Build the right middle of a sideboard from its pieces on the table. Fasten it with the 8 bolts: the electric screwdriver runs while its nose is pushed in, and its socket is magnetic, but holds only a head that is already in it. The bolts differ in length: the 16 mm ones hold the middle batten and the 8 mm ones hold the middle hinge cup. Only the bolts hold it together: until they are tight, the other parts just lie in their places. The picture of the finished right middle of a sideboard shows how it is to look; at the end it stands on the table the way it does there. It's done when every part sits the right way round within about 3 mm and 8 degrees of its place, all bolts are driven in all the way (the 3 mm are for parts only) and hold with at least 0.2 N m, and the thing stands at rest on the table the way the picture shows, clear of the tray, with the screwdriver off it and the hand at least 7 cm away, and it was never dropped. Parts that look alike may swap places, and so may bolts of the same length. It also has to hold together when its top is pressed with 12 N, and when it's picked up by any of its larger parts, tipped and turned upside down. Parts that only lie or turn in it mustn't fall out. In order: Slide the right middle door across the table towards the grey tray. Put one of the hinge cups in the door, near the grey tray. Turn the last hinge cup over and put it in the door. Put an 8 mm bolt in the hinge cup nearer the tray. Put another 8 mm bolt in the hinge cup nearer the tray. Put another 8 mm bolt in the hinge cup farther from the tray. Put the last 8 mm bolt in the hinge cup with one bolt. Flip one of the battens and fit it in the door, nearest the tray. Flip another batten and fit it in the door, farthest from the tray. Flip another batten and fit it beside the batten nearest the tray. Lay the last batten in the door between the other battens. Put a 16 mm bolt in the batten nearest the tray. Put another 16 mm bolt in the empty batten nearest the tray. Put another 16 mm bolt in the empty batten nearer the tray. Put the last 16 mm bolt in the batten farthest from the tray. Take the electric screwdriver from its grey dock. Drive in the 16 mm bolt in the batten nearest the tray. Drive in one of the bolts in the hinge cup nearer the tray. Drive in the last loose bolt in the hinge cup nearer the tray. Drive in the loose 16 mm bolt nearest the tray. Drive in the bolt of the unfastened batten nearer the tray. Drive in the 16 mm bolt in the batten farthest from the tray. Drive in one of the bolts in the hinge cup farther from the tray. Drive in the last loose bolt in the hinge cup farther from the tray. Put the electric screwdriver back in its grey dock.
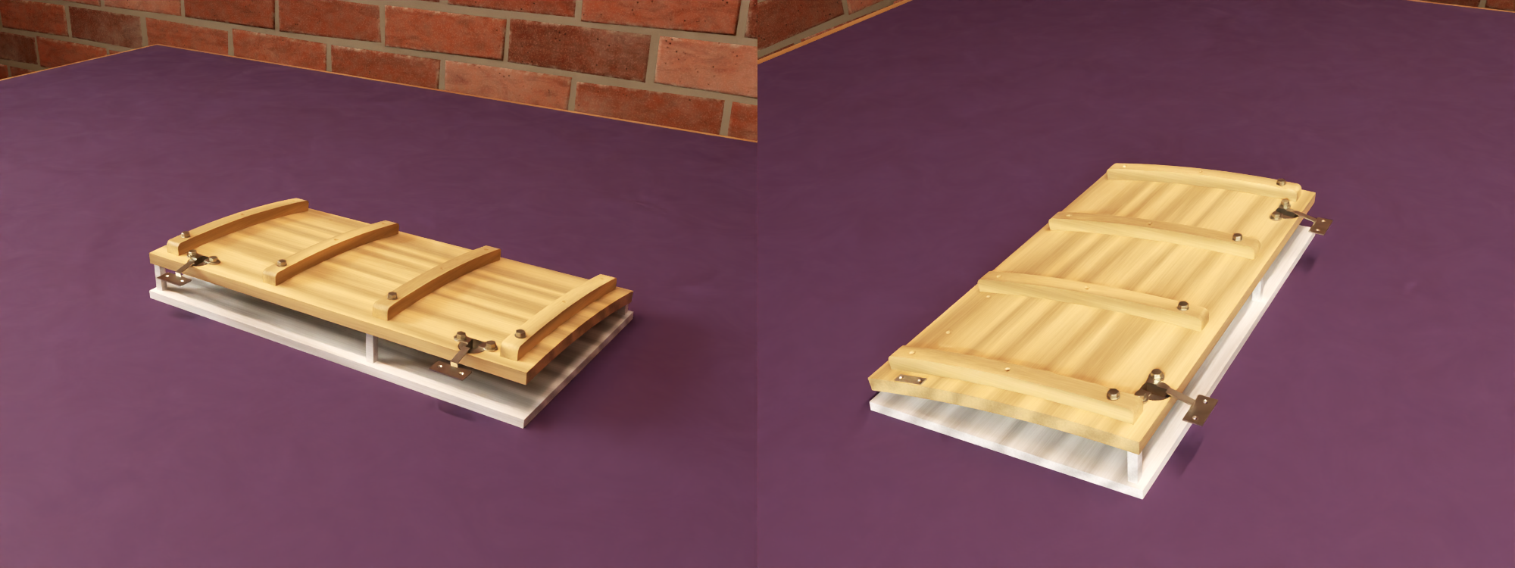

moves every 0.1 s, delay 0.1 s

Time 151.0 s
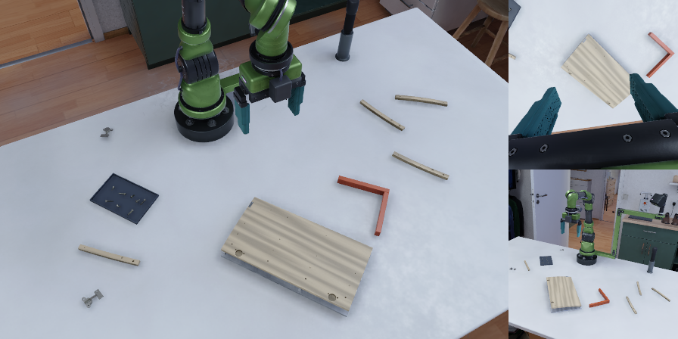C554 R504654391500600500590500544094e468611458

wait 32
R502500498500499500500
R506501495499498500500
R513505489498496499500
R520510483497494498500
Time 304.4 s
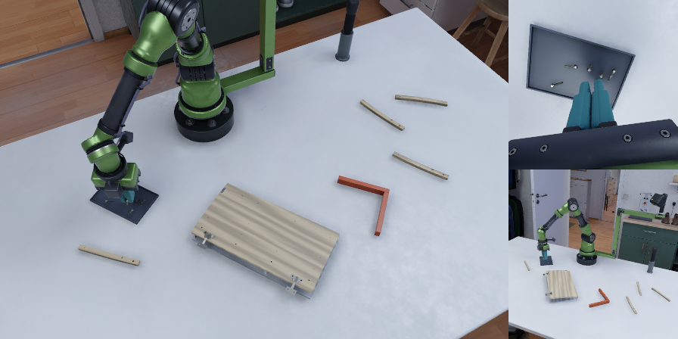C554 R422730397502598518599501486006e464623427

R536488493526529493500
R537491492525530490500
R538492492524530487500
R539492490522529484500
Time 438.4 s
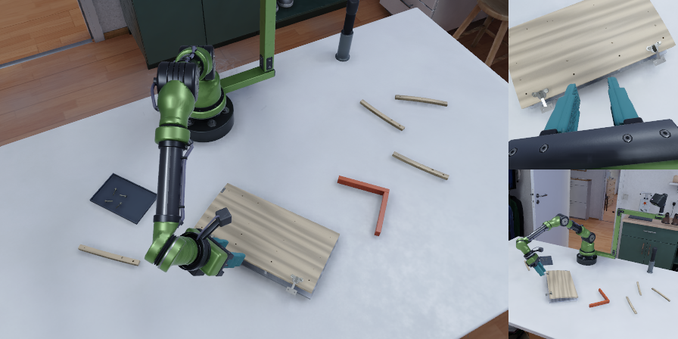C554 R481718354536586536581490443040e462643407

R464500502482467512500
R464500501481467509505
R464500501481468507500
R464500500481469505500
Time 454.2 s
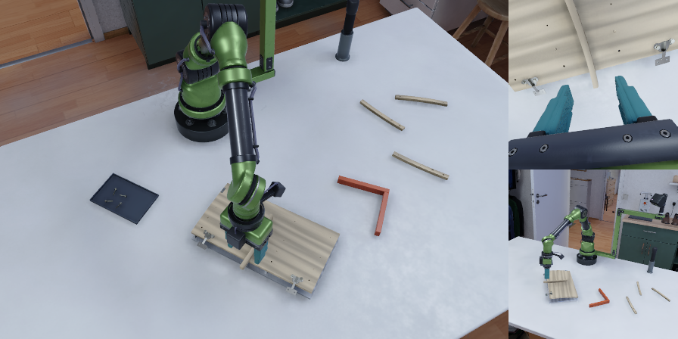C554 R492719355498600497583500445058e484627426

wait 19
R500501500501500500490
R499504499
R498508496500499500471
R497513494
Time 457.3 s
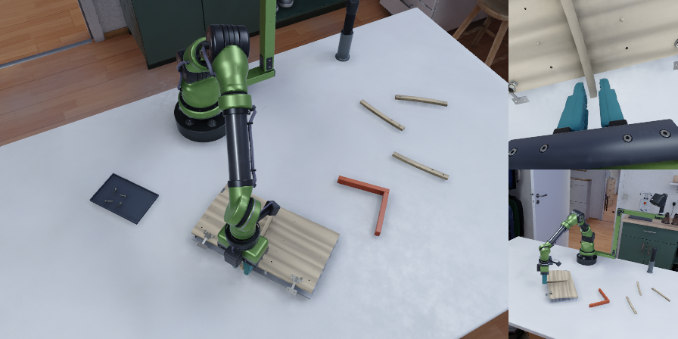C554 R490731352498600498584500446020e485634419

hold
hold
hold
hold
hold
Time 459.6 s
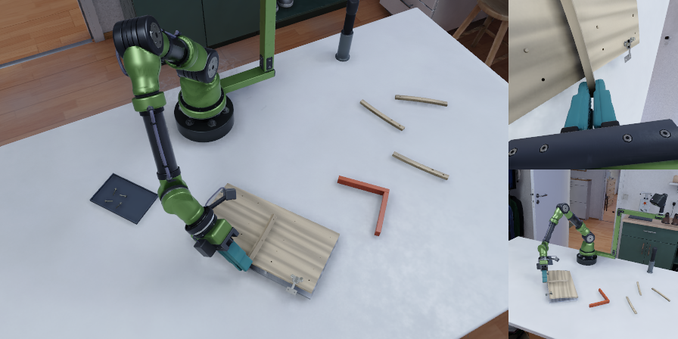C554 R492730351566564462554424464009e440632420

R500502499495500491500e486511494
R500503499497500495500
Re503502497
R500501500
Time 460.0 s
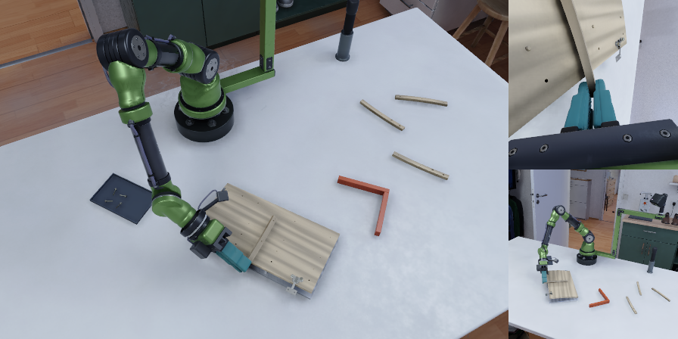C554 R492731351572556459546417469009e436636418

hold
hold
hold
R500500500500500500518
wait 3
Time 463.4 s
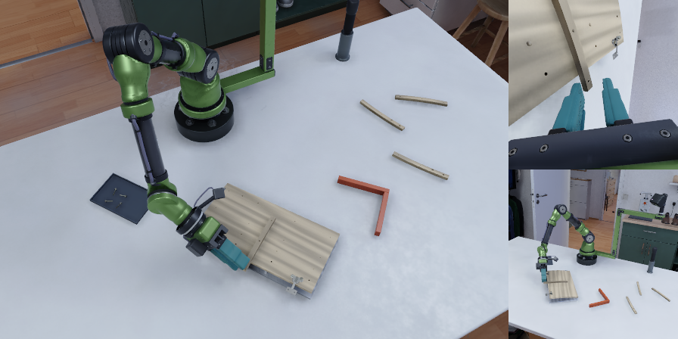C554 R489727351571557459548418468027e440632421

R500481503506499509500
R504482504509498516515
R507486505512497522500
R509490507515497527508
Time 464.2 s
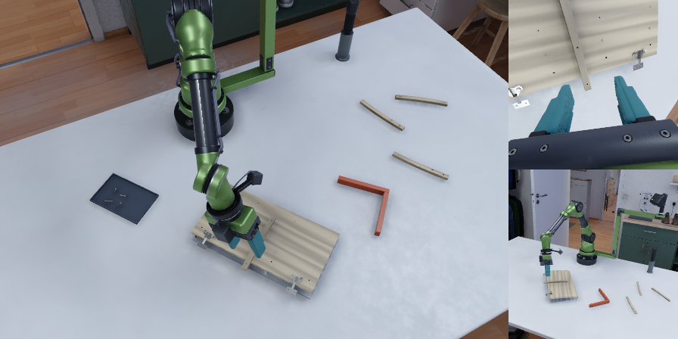C554 R494718357518598491586480453056e473623428

R501505505508499517500
R501505503505500510500
R500503502503500505500
R501501501501500502505
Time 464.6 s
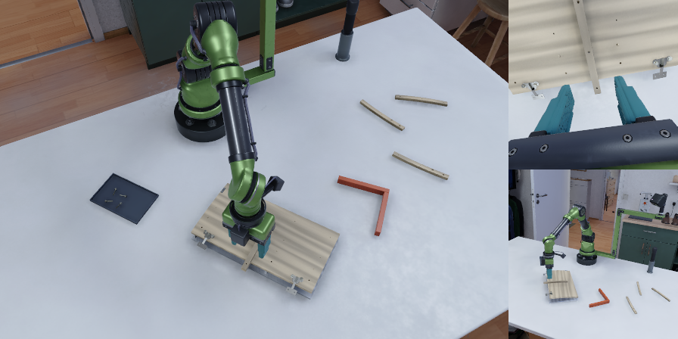C554 R494719358500600500588500452056e480626426

hold
hold
R500500500500500500497
hold
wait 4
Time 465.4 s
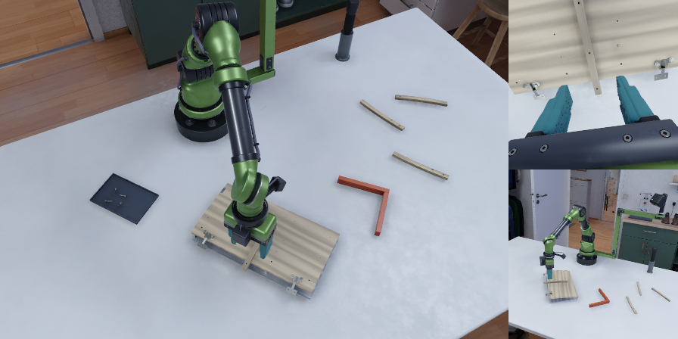C554 R494720358499600500588501452061e480626426

hold
hold
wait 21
R500502500500499500490
R501506501
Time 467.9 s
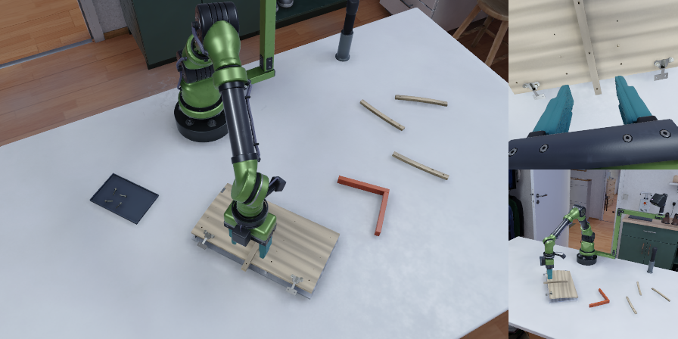C554 R495720358499600500588501452058e480626426

R502511503500499499471
R503516504
R502518503500499500473
R502517502
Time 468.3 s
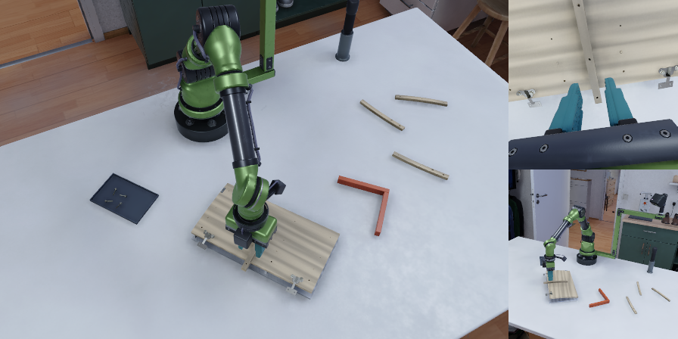C554 R495726360500600500589500454020e481628424

R501515502
R501512501
R501507500
R500503500
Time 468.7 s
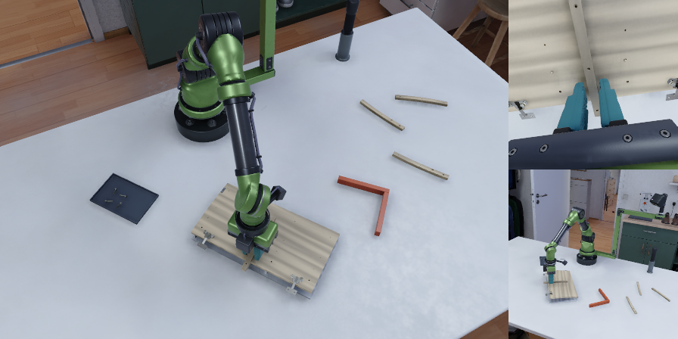C554 R496732360500600500589500454020e482630422

R500501500500500500480
hold
hold
hold
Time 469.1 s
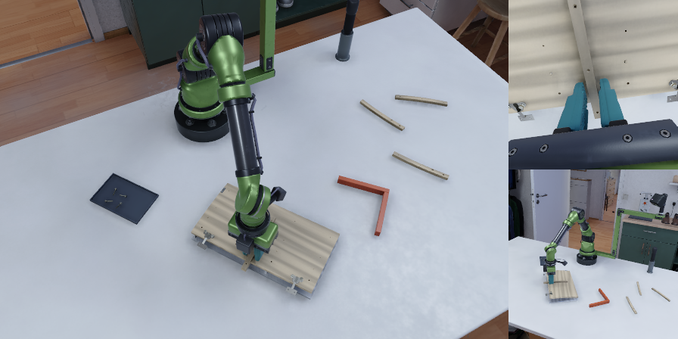C554 R496732360500600500589500454011e482630422

hold
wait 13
R500499500
R499497500
R499494501
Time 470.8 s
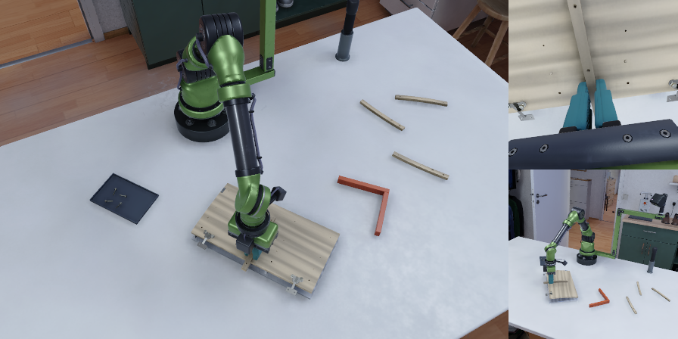C554 R496731360500600500589500454011e482630423

R496489503
R492484506
R485481512
R478482518499500501500
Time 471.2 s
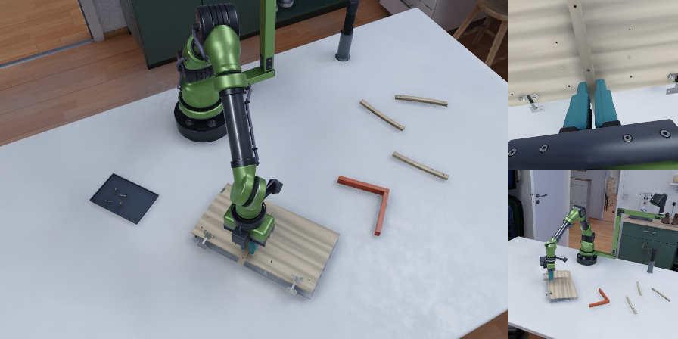C554 R492725363500600500589500454011e479625427

R471486522499501501500
R468492525499501501500
R469499525
R472505522499500501500
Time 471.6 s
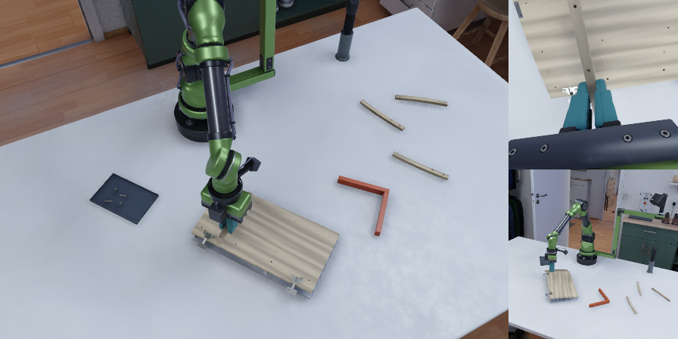C554 R479721374499600498588500453011e472618438

R478509517
R485510511500501501500
R491508506
R495506503
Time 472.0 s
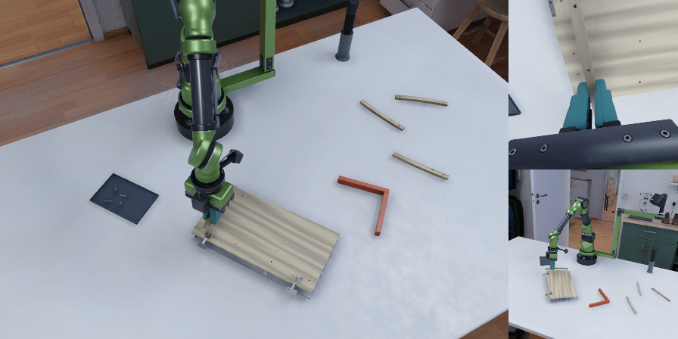C554 R472725379498600497588500452011e470616440

hold
hold
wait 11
R500501501
R499503503
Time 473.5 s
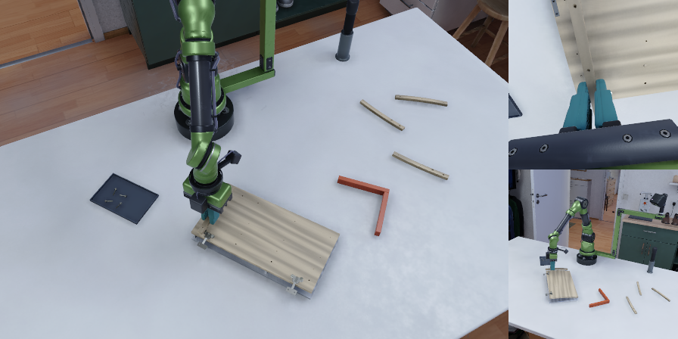C554 R471726380498600497588501452011e470617440

R498506506
R497509509
R497510510
R498508507
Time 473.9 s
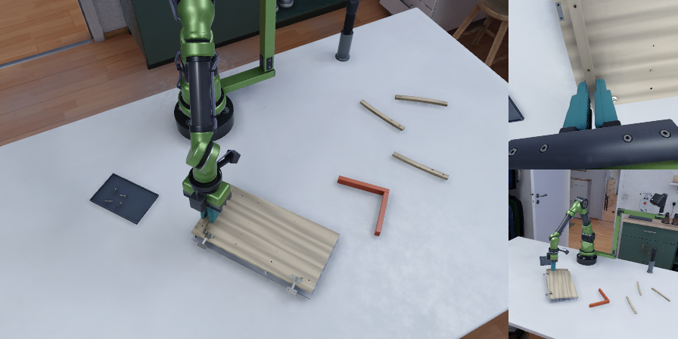C554 R470729383498600497588501452011e470616440

R499505503
R499504501
R499504501
R500504500
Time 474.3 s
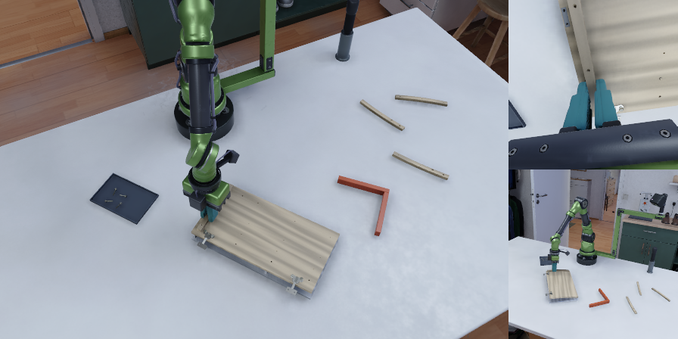C554 R470731384498600497588501452011e470617439

R500503500
hold
hold
hold
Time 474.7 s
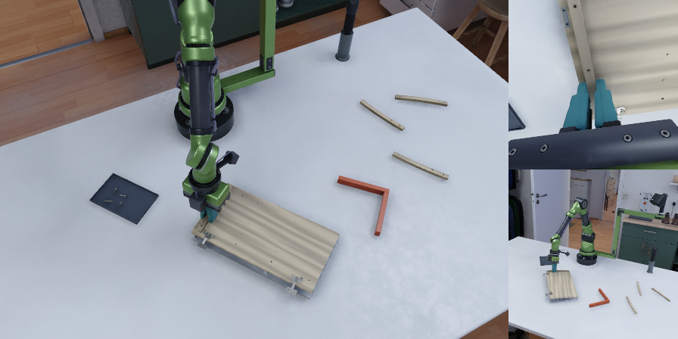C554 R470732384498600497588501452011e470617438

hold
R500501500500500499514
R500501500500500499509
hold
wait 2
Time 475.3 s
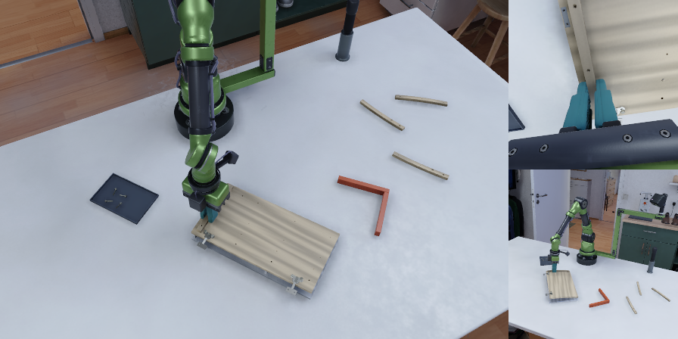C554 R470732384498600497588500452021e470617438

hold
R500499500
R500496500
R500492500500499500514
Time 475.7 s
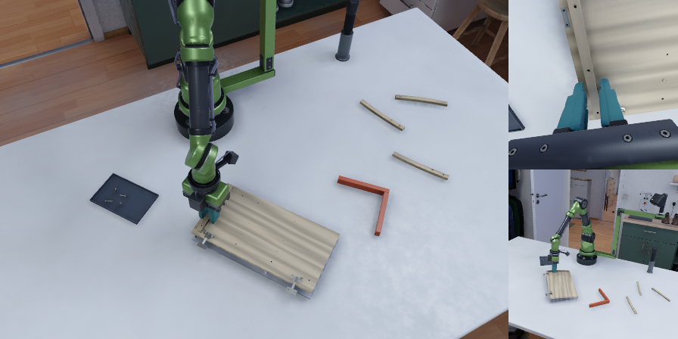C554 R470732384499600497588500452020e470617439

R500488500
R500485499500500500524
R500487500
R500491500
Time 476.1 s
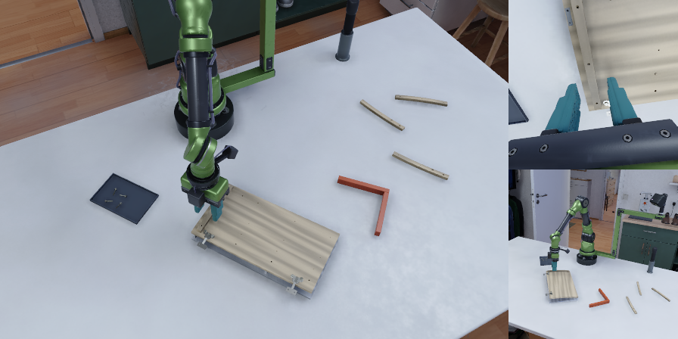C554 R470726384499600497588500453044e469615443

R500496500
hold
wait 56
R503497501500499500500
R507493502500498500500
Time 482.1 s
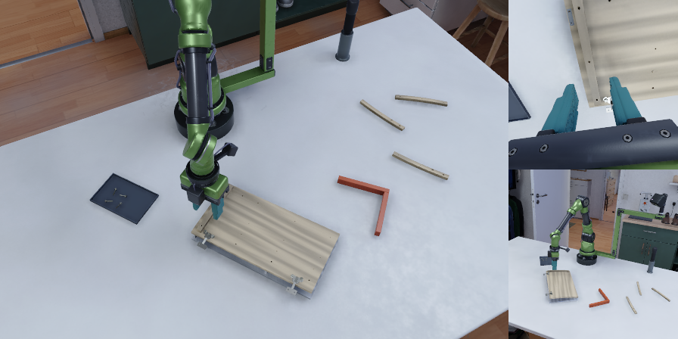C554 R470725384499600497588500453044e469615444

R515489505500495500500
R523486510501492500505
R531484514501489500500
R539485517501487500503
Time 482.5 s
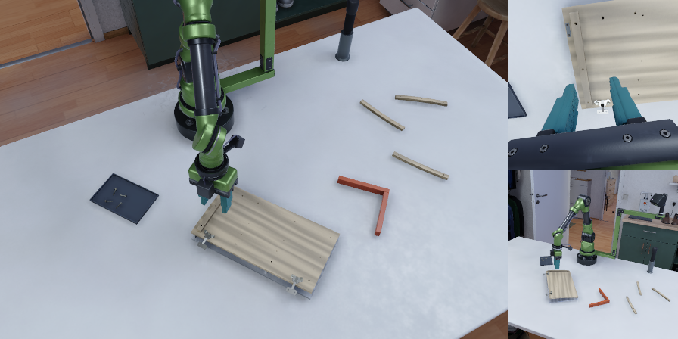C554 R478719387499600497592500462044e469613450

R543488519502485499500
R546491519502484499500
R548494519502484500500
R549495519501484500500
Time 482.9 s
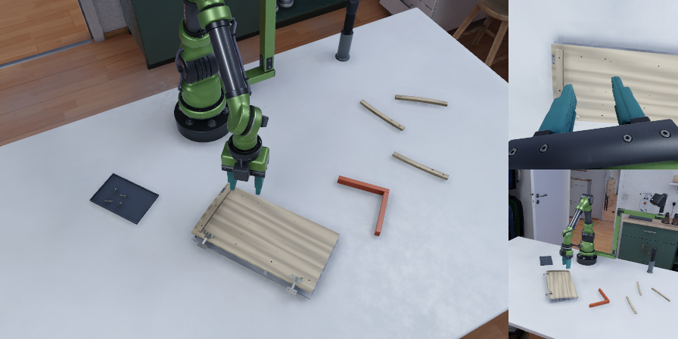C554 R498714395500600499599500484047e471612453

R548496519501484499500
R547497519502484499504
R548498519502484500500
R548501520502484500505
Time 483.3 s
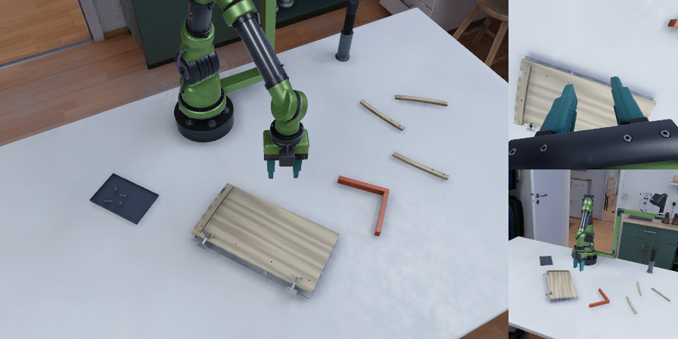C554 R519713404500600501600500509047e477613452

R547502520501484500500
R547502520501484500500
R548502520502484500500
R548502520502483500500
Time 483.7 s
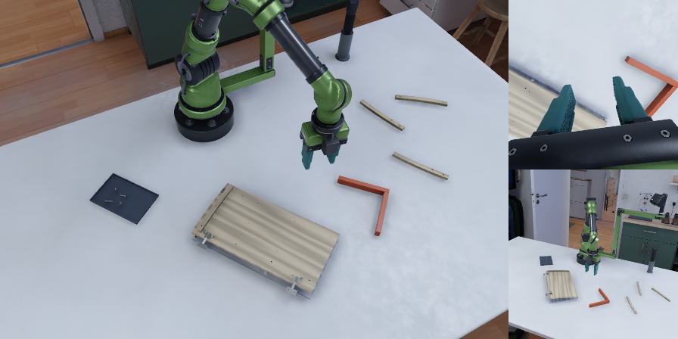C554 R541713412498600503594501534052e487618448

R548502520501483500505
R548503520501484500503
R548504519501484500500
R547505518501484500500
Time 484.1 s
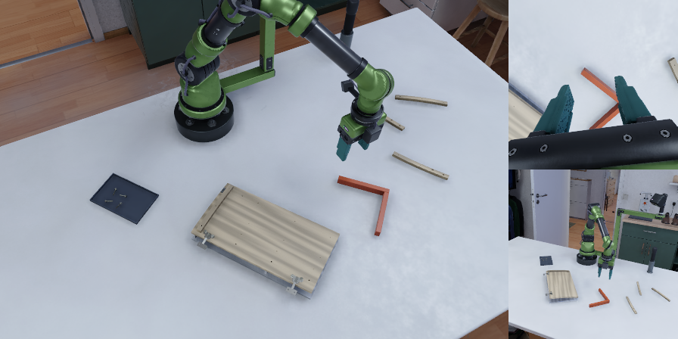C554 R562714421496600505582501557057e501625445

R545507518501484500500
R544509518501485500500
R542511517501486500500
R538512515501487500503
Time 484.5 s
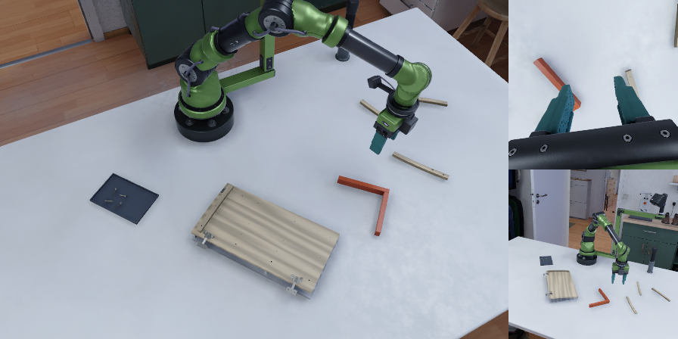C554 R582718429494600505567500575055e516638445

R530512512500490500500
R522512509500493500500
R514510506500495500500
R508508503
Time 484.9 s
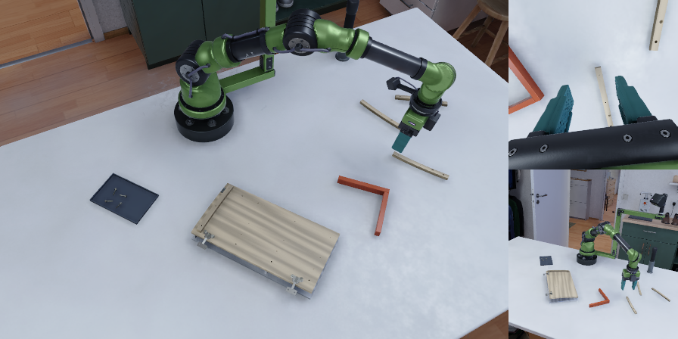C554 R595723434492600505555500583058e525650447

R504504501500499499500
hold
hold
R500500500
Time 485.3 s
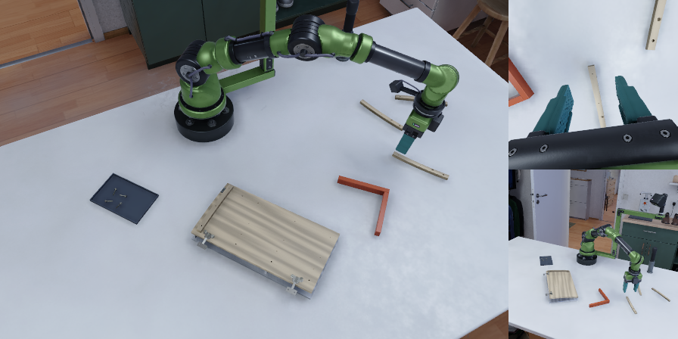C554 R596724435493600505554500584058e526651447

hold
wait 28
R499502500500500500490
R498507501
R497514502500500500471
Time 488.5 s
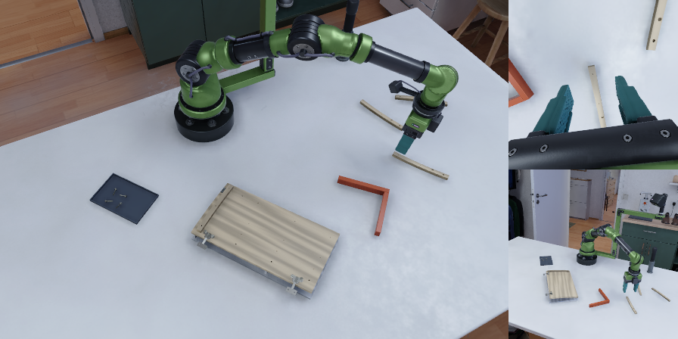C554 R596726435493600505554500584058e525650446

R495521503500499500500
R494524503500499500476
R495523502
R497520502
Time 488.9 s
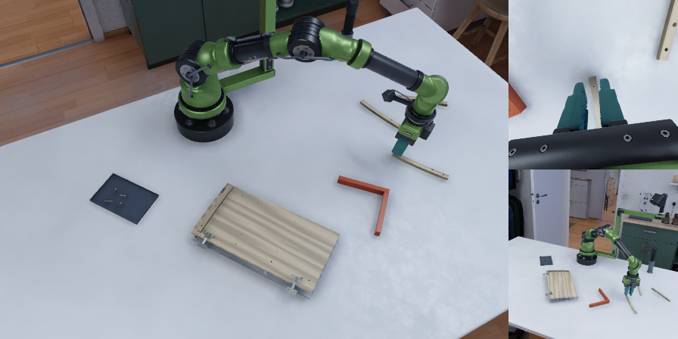C554 R593736436493600505553500585020e526651445

R499514501
R499508500
R500503500
R500501500500500500480
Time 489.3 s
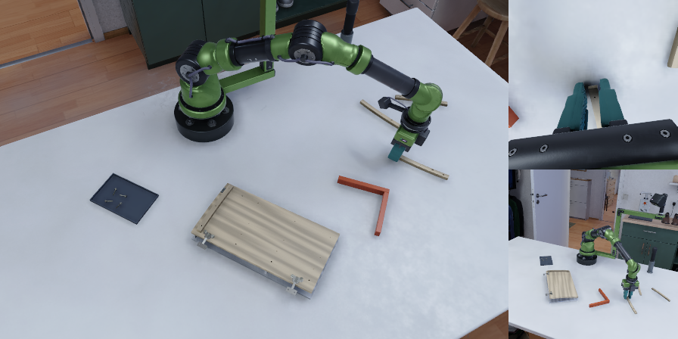C554 R593740436493600505553500585020e526653445

hold
hold
hold
hold
hold
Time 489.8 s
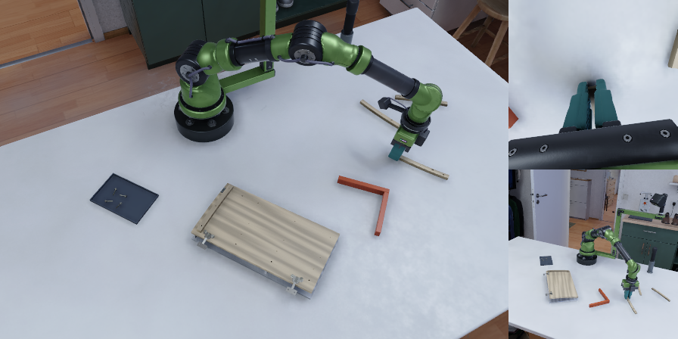C554 R593740436493600505553500585011e526653445

hold
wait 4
Re503499509
hold
R500499500
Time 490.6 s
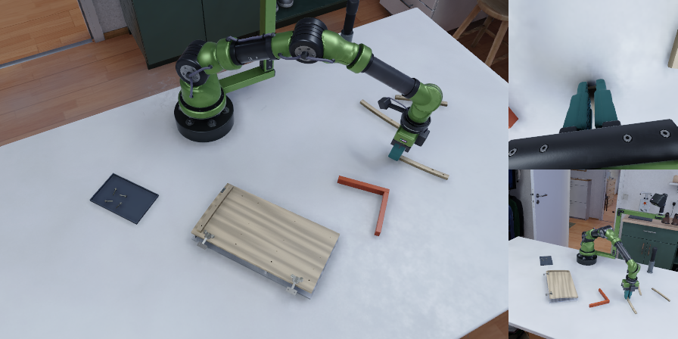C554 R593740436493600505553500585011e527653447

R500498499
R499495498500501500500
R496489496501503500500
R491483493502507498500
